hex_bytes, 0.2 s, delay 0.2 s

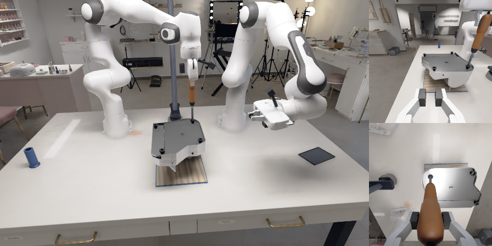R 27 315 994, 3 100 0, 7 0 -100, 35. L 266 406 810, -99 11 -7, -7 0 100, 14. Camera 695, -1 47 88, 100 2 0

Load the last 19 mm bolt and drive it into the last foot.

8188067FF800800800B08800800800800800800D44
